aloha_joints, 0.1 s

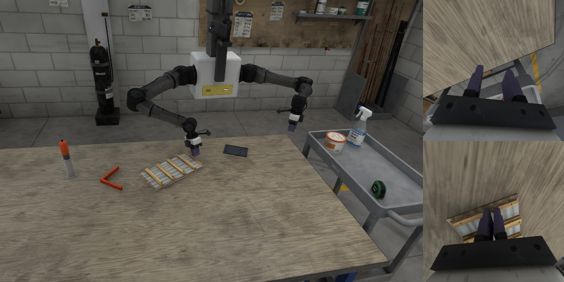R joints 80 57 -103 119 66 -61 136, 463 -232 59, 22 16 -96, 89 36 26, 6. L joints 74 68 -75 112 85 -93 90, 465 371 168, 0 0 -100, -73 68 0, 39. Torso joints 270. Base. Camera 1700 -562 969, -80 27 -54, 28 96 6
[1.294, 1.184, -1.307, 1.953, 1.475, -1.616, 1.571, 0.42, 1.395, 0.987, -1.796, 2.075, 1.151, -1.063, 2.367, 0.06, 0.270, 0.000, 0.000, 0.000]

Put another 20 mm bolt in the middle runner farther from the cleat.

[1.295, 1.184, -1.306, 1.951, 1.476, -1.618, 1.570, 0.42, 1.374, 1.115, -1.758, 2.021, 1.309, -0.980, 2.260, 0.00, 0.270, 0.000, 0.000, 0.000]
